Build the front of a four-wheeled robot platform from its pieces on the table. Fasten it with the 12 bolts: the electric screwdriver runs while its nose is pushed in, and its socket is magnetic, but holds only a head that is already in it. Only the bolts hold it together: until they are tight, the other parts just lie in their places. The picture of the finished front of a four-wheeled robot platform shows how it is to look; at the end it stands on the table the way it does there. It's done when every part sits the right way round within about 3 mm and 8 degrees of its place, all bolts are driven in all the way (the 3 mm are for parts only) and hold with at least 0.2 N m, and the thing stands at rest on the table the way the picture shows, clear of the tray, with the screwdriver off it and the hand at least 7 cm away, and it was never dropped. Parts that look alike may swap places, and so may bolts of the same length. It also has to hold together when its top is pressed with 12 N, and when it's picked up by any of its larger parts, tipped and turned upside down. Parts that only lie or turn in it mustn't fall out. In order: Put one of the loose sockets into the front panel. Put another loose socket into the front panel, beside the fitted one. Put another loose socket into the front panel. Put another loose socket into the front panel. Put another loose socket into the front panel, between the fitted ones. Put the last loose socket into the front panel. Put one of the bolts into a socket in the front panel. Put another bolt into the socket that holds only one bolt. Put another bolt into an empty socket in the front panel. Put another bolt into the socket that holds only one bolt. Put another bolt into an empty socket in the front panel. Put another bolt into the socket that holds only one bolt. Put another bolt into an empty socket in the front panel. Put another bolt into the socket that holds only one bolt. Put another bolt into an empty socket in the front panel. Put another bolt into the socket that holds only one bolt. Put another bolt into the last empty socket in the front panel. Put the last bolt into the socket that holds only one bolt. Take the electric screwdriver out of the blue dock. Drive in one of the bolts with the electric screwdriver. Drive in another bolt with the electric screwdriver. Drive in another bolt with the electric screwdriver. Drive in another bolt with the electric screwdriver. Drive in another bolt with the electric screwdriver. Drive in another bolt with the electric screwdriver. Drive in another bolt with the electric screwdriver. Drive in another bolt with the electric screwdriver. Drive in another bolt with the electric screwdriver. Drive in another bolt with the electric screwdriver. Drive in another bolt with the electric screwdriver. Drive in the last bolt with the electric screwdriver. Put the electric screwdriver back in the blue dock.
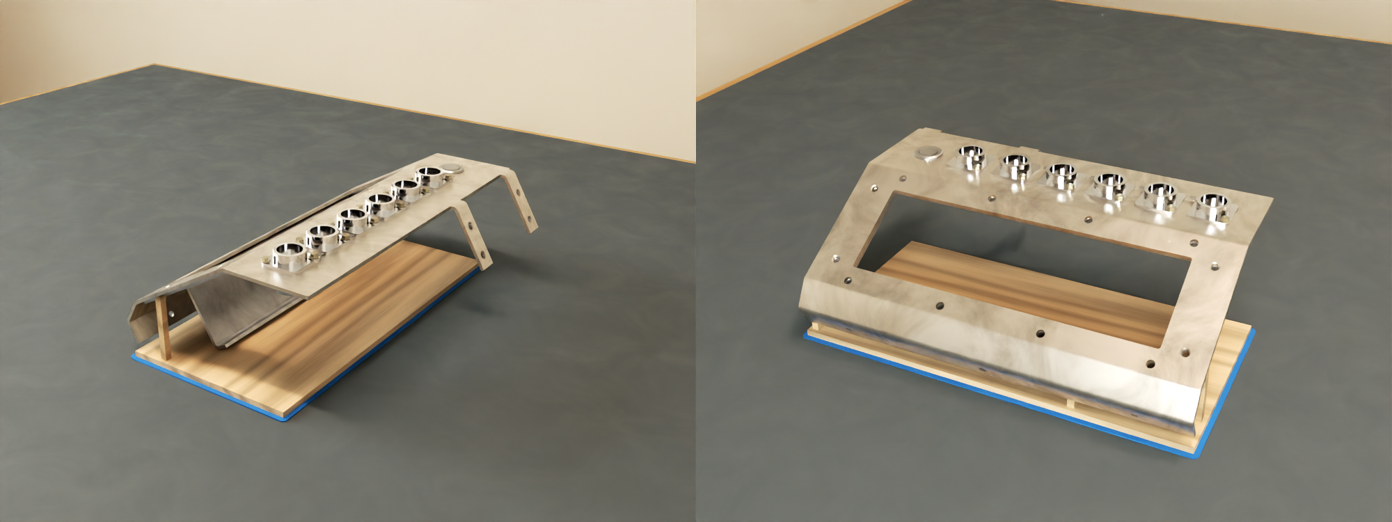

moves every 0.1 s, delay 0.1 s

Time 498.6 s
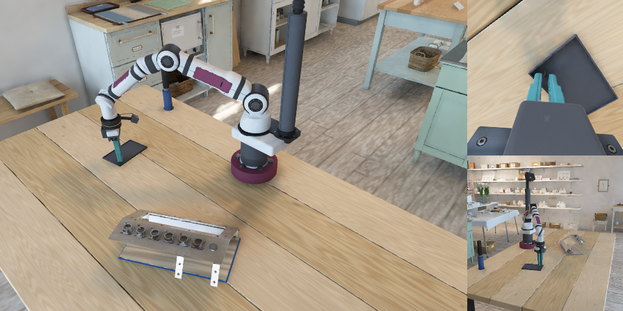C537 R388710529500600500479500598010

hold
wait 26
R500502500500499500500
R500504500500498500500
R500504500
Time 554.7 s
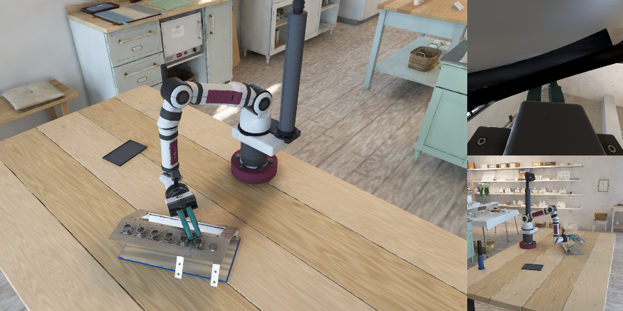C537 R471682410538498407592489538010

hold
hold
hold
hold
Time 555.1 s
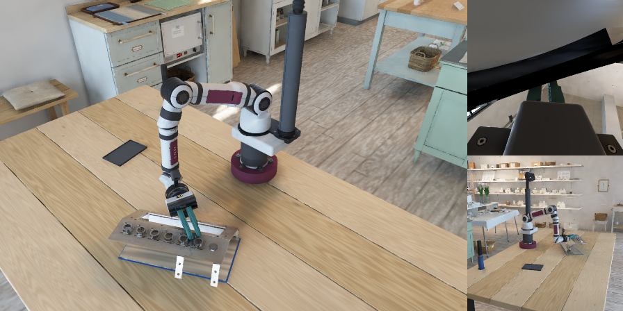C537 R471682410538498407592489538010

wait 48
R497495504
R494487509
R485483518501500501500
R475484528502499502500
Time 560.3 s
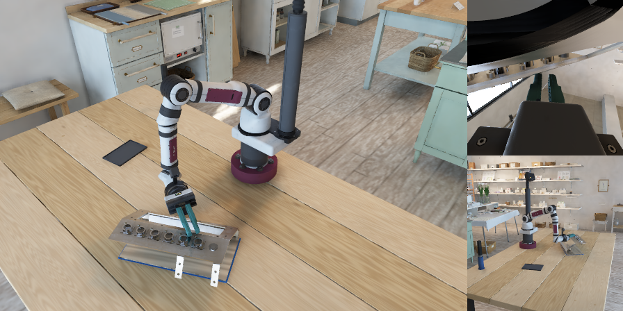C537 R470679413537499407592489537010

R468487536505498504500
R465490540507497506534
R465494543509496508500
R467497544511496510500
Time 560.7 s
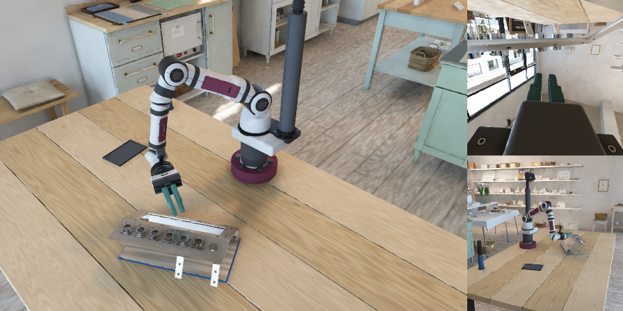C537 R456673428540508409592493539010

R469498545512496511500
R471497548512495511500
R474498551512495511500
R477499553513495511500
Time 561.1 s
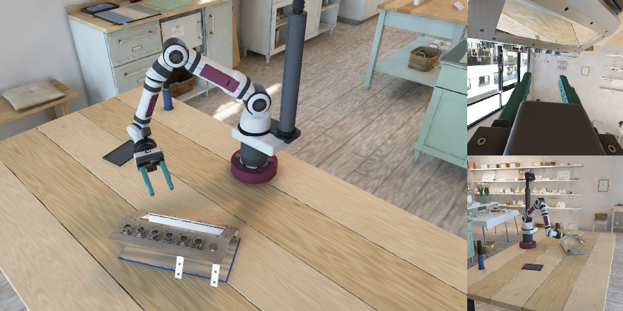C537 R444672447542529414590500544044

R480500555513495511500
R483501555513495511500
R486501556513495511500
R489501556513495511500
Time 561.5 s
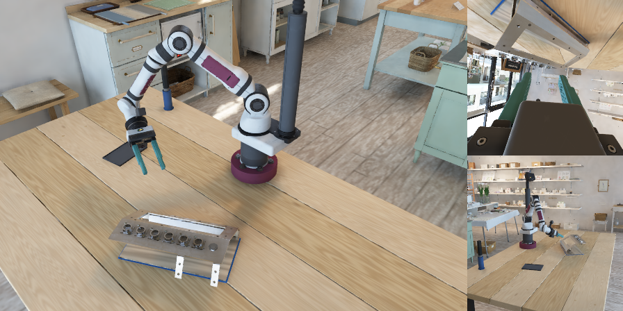C537 R436672469541550423587506550044

R490501558513495511500
R490501559513495511500
R490502560513495511500
R492503560513495511500
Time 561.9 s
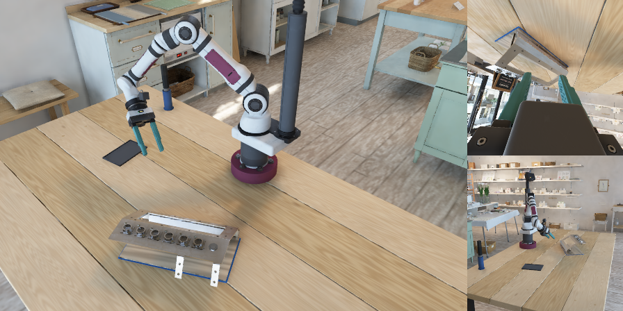C537 R431672493536568436582510556044

R493502560513495511500
R492500561513495511500
R492501560514495511500
R492502558514495511500
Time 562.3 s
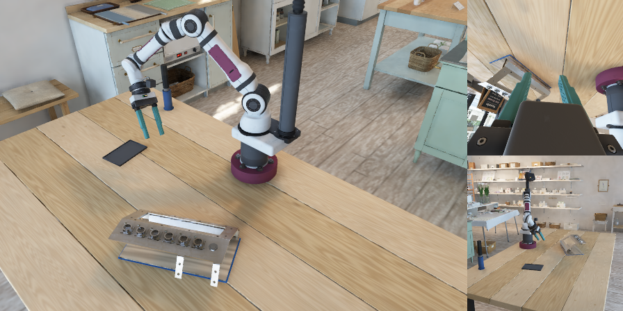C537 R428673518527582450577513563044

R494503558513495511500
R497503558513495511500
R499503559514495511500
R499503561514496511500
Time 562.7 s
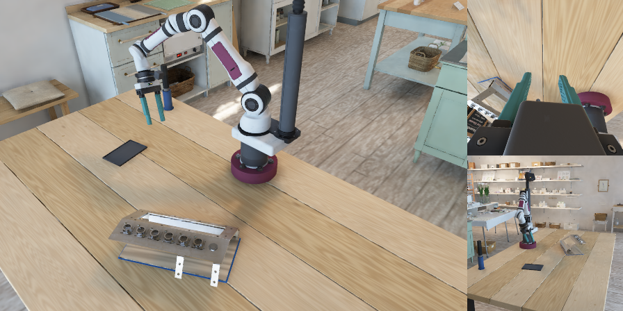C537 R426674542515593467571513569044

R499502562514496511500
R501500561514495511500
R503498560514495511500
R504498560514496511500
